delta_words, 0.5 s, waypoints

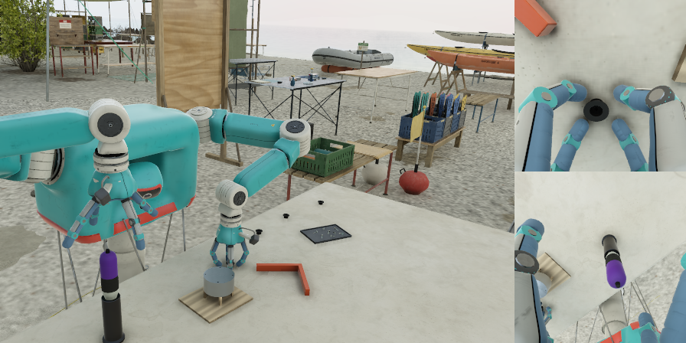R -251 385 756, 0 100 1, -79 -1 61, 126, tips 0 -73 123, 96 0 109, 0 73 124, -92 0 112. L -52 663 1131, -1 100 0, 13 0 -99, 39, tips 0 26 123, 27 0 123, 0 -26 123, -26 0 123. Base. Camera 675, 1 32 95, 100 -5 0

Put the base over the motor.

R right 1 down 9 near 62 tipnear 3 cw 19 tipleft 2 close 9t500506502i494500505m500491503r502500502 L right 20 up 58 away 10 tipaway 0 open 1t500501500i501500500m500500500r500500500 B500500500
